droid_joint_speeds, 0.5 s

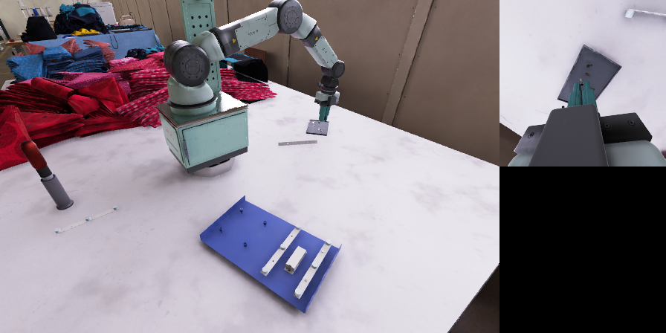R joints -85 68 -3 66 4 49 95, 60 568 57, -1 -5 -100, -23 -97 5, 6. Camera 772 -308 553, -69 44 -58, 56 83 -3

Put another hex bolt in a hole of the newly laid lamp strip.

[0.33, -0.24, 0.12, 0.50, -0.21, 0.06, -0.57, 0.96]
